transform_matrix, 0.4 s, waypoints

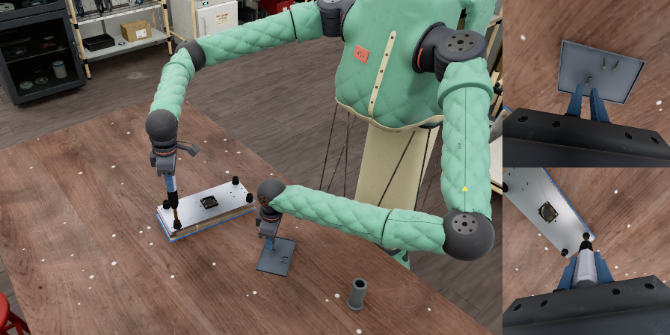R 852 -134 222, 0 0 -100, 55 83 0, 29. L 654 104 34, 0 0 -100, 81 59 0, 15. Base. Camera 1261 790 1061, -48 -62 -62, -79 61 0
right matrix: -0.833 0.553 -0.002 0.852 0.553 0.833 0.004 -0.134 0.004 0.002 -1.000 0.222; gripper: 0.029
left matrix: -0.587 0.809 -0.004 0.654 0.809 0.587 0.003 0.104 0.005 -0.001 -1.000 0.034; gripper: 0.015
base: 0.000 0.000 0.000

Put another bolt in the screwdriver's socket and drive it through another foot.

right matrix: -0.833 0.553 -0.003 0.852 0.553 0.833 0.001 -0.134 0.003 -0.001 -1.000 0.219; gripper: 0.019
left matrix: -0.599 0.801 -0.001 0.650 0.801 0.599 0.000 0.109 0.001 -0.001 -1.000 0.023
